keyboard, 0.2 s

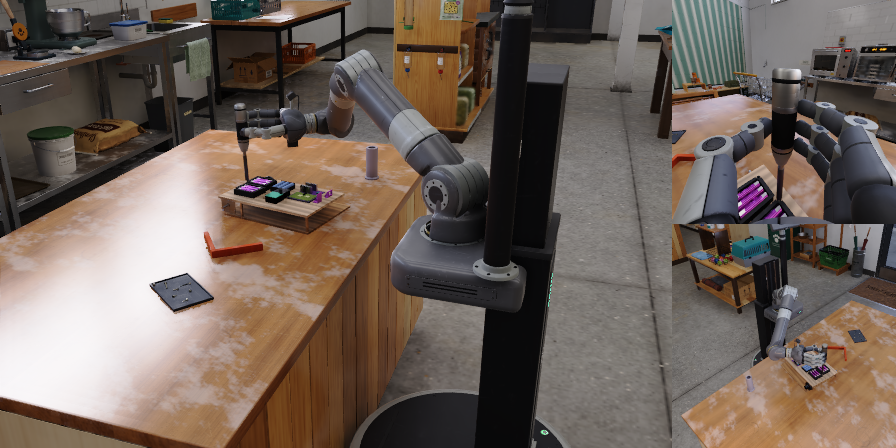R -269 520 1922, -96 0 -29, -29 0 96, 28, tips 0 -27 176, 30 24 177, 0 24 178, -30 24 177. Base. Camera 751, -1 39 92, 100 2 0

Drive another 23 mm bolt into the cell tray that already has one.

> f1 s1 x15
